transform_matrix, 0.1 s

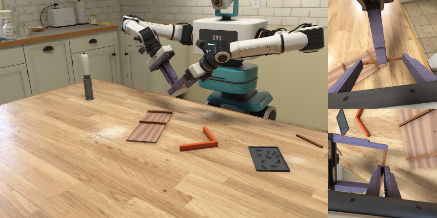R 440 -7 882, -1 63 -78, 1 -78 -63, 10. L 440 6 881, 0 -75 -66, -100 0 1, 107. Base. Camera 1455 799 1275, -71 -62 -35, -65 76 -3
right matrix: 1.000 0.006 -0.005 0.440 0.008 -0.780 0.626 -0.007 0.000 -0.626 -0.780 0.882; gripper: 0.010
left matrix: 0.006 -1.000 -0.002 0.440 -0.656 -0.002 -0.755 0.006 0.755 0.006 -0.656 0.881; gripper: 0.107
base: 0.000 0.000 0.000

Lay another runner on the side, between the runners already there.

right matrix: 1.000 0.007 -0.004 0.440 0.008 -0.780 0.626 -0.007 0.001 -0.626 -0.780 0.882; gripper: 0.024
left matrix: 0.008 -1.000 -0.002 0.440 -0.657 -0.004 -0.754 0.006 0.754 0.007 -0.657 0.881; gripper: 0.101
